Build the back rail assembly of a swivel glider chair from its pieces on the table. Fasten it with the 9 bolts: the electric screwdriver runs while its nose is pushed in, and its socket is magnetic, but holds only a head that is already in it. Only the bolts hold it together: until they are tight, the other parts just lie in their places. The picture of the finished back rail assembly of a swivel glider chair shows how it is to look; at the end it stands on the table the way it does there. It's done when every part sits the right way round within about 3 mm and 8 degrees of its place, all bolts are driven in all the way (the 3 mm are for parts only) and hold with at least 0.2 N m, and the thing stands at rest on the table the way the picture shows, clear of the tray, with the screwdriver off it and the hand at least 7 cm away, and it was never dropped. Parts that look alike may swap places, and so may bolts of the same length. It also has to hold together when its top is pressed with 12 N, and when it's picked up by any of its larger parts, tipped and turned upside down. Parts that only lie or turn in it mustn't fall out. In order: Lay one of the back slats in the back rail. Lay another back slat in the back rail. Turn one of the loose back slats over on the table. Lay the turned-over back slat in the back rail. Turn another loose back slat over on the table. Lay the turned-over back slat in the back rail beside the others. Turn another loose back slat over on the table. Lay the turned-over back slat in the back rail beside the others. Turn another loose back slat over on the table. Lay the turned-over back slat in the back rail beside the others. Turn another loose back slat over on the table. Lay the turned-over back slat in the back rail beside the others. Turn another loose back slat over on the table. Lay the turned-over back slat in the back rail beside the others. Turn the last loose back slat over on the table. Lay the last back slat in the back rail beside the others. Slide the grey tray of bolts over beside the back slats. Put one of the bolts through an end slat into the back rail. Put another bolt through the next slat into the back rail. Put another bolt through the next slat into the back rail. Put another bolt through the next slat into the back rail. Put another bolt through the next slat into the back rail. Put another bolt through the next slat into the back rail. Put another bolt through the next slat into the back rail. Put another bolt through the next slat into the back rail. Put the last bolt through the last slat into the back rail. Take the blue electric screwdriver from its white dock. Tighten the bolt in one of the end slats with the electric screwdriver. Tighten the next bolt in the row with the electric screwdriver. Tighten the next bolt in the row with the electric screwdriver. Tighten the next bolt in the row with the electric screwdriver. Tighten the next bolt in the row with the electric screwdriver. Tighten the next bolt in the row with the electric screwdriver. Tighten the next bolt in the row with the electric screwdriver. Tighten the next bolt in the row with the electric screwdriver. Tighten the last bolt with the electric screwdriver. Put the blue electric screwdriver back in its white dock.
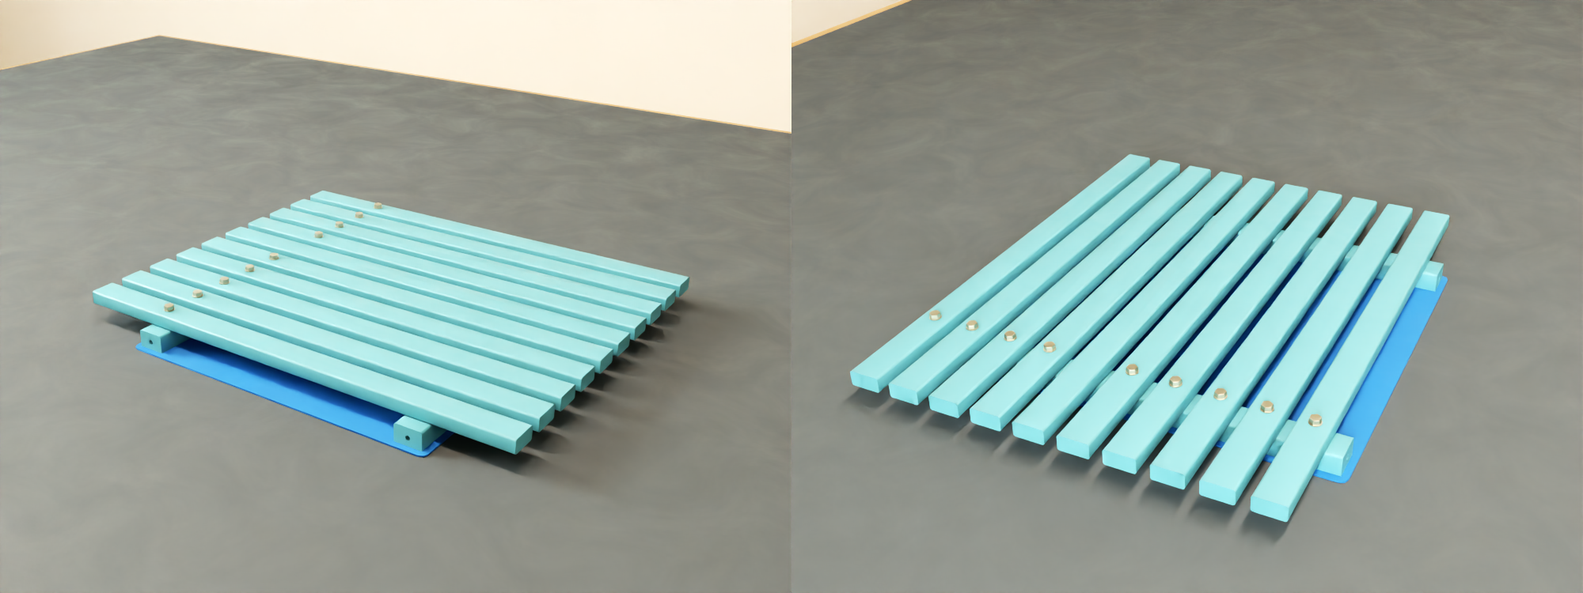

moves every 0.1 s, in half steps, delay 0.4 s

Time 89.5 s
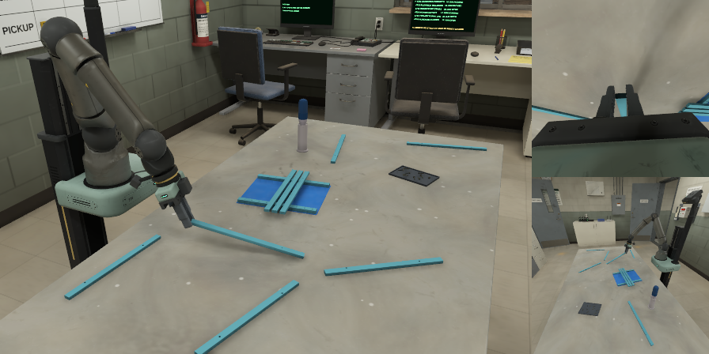C525 R449664519531595497510500599017e373546558

R497540502502500521500
R498530501502500513500
R500518500
R500506500499500503500
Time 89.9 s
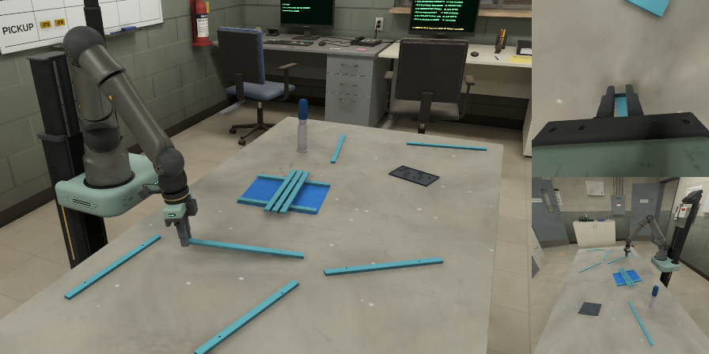C525 R446677520509600499510500599017e388552554

R500502500
hold
hold
hold
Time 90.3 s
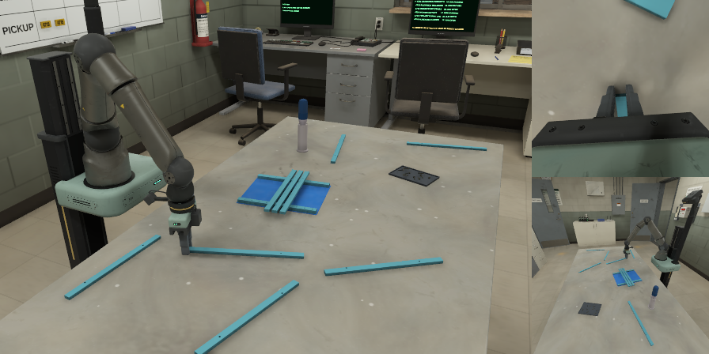C525 R446683520500600500510500599017e395556551

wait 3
R500500500502500499533
hold
R500500500500500500500
hold
R500488500
